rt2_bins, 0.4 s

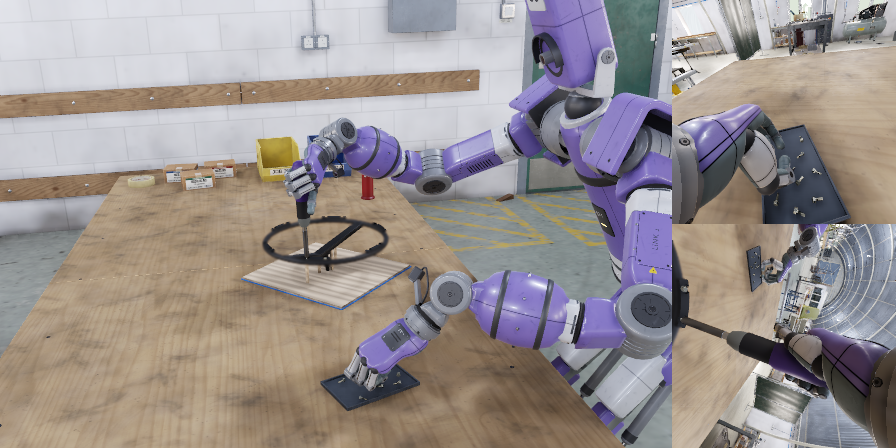R 714 -131 256, 91 17 -39, -19 98 -2, 0, tips 65 96 79, 21 39 87, 5 32 76, -11 27 62. L 595 249 20, 19 -39 -90, -90 -43 0, 5, tips 17 -32 106, 18 -61 108, 6 -44 74, -10 -40 66. Base. Camera 765 1236 646, -12 -94 -32, -99 14 -4

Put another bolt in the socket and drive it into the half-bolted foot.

0 128 128 128 126 128 128 255 128 128 128 128 128 128 128 128 128 128 128 128 128 128 128 128 128 128 242 128 128 128 128 128 128 128 128 128 128 128 128 128 128 128
